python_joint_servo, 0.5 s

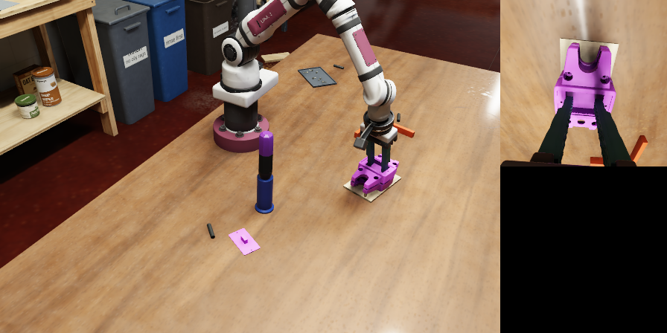R joints 9 40 103 14 45 -116, 422 4 821, 7 26 -96, -97 26 0, 31. Camera 630 -968 1528, -42 68 -61, 85 53 0
arm.servo_j([0.151, 0.701, 1.790, 0.252, 0.777, -2.022])
arm.gripper.move(0.031)

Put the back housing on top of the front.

arm.servo_j([0.149, 0.710, 1.783, 0.243, 0.782, -2.021])
arm.gripper.move(0.044)
